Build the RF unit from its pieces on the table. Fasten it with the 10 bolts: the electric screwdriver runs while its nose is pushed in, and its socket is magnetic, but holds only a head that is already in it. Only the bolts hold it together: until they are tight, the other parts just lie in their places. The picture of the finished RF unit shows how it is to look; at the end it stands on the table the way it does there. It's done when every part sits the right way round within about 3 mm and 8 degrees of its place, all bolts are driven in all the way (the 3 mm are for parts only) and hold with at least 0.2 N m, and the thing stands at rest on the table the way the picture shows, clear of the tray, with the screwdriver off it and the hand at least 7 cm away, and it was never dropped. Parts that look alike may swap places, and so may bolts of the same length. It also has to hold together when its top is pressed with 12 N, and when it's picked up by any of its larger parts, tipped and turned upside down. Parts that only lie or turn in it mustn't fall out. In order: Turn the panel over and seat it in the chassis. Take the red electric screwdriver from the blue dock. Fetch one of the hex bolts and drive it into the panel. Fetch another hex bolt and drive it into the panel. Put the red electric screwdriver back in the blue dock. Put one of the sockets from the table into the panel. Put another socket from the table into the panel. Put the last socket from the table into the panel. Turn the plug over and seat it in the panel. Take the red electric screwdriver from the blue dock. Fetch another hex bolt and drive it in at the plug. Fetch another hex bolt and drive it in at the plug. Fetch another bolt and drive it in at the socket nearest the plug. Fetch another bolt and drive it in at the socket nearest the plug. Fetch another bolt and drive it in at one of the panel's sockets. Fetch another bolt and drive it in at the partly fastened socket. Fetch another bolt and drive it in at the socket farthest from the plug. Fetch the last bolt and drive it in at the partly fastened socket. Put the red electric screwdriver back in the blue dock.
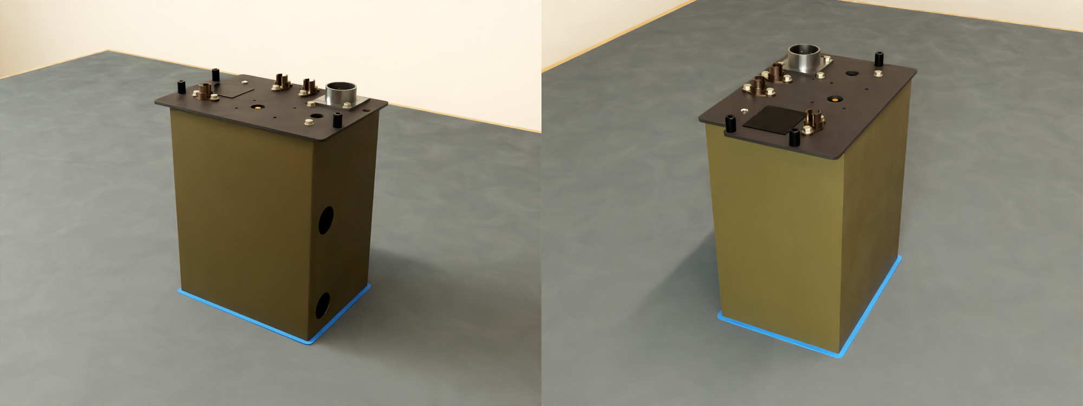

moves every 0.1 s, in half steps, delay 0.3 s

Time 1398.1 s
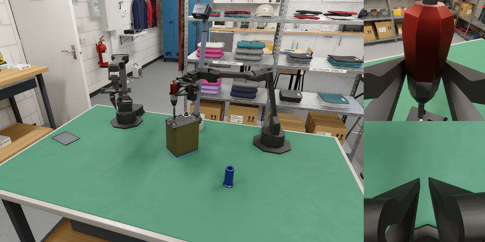C527 R417629537503595470401498484009 L490602511440531427422495562033

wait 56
L519454485498496510500
L535452465498490510500
L556456440498482510500
L575462414497474508500
L590464394495468507500
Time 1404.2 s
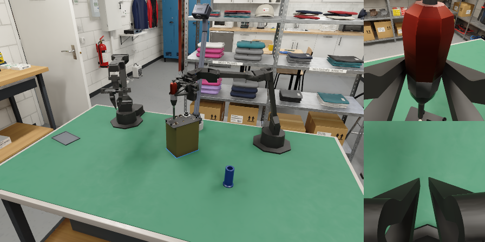C527 R417629537503595470401498484009 L490601511439531427422495562033

L600470388494466505500
L608476387494464503500
L614478391493464504500
L617478397494462505500
